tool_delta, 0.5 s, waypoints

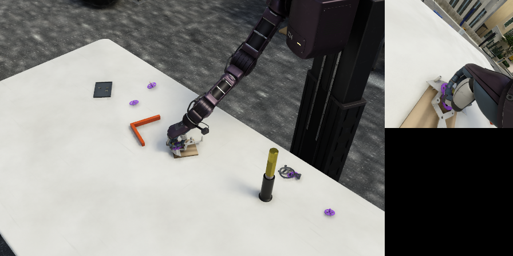R -59 1139 1167, -7 100 -1, -97 -7 -22, 0, tips 15 33 90, 16 45 91, 6 38 52, -8 36 47, -18 35 43. Base. Camera 1164, 0 66 75, 100 -1 0

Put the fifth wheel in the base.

R500502500t501504498i501495498m500500500r500500500l500500500
